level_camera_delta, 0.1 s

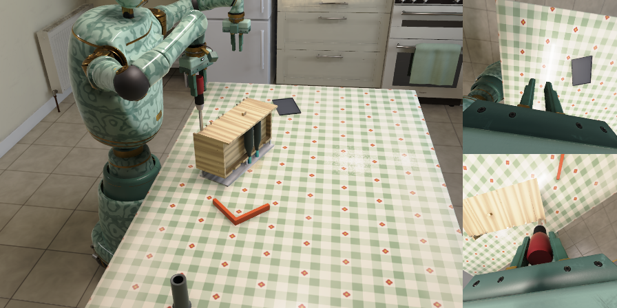R -129 636 1386, 0 100 0, -58 0 -82, 36. L -2 710 1960, 0 100 0, 96 0 -29, 20. Base. Camera 1723, -2 54 84, 100 4 0

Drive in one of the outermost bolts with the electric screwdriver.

R500503499500500500490 L500500500
